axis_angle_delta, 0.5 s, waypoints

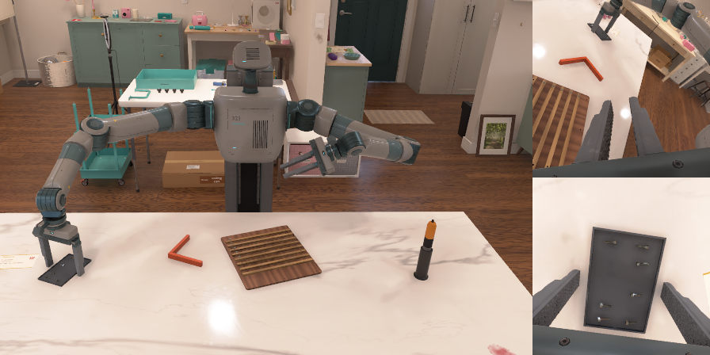R 666 -628 774, 0 0 -100, -39 -92 0, 118. L 449 120 1028, -1 -91 -42, -70 -29 65, 24. Base. Camera 1974 -41 1775, -89 5 -45, 5 100 3

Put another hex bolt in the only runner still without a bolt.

right position: 0.4 0.2 3.1; rotation: -0.60 0.06 -0.80 11.5; gripper: 7.8
left position: 0.0 0.0 0.0; rotation: -0.93 -0.37 -0.01 0.1
base: 0.0 0.0 0.0
